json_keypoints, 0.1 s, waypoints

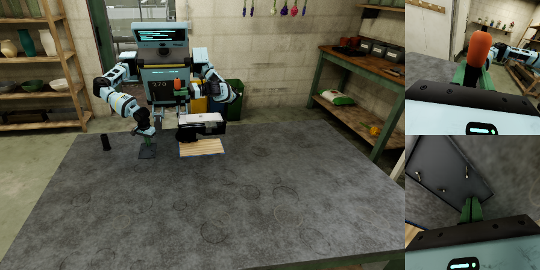R 544 -121 776, -8 5 -100, -49 -87 0, 2. L 568 66 1110, 9 -100 0, -100 -9 0, 29. Base. Camera 1752 76 1593, -84 9 -54, 11 99 0
{"right": {"points": [553.5, -126.9, 895.6, 549.7, -111.8, 776.2, 539.0, -130.7, 776.1]}, "left": {"points": [556.4, 185.1, 1109.7, 543.1, 63.3, 1110.3, 591.9, 67.8, 1110.2]}, "base": [0.0, 0.0, 0.000]}

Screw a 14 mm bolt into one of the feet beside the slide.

{"right": {"points": [553.8, -127.5, 896.2, 549.3, -112.7, 776.8, 539.4, -130.1, 776.7]}, "left": {"points": [555.1, 184.9, 1107.2, 557.3, 64.5, 1107.8, 577.7, 66.6, 1107.9]}, "base": [0.4, 0.5, 0.000]}
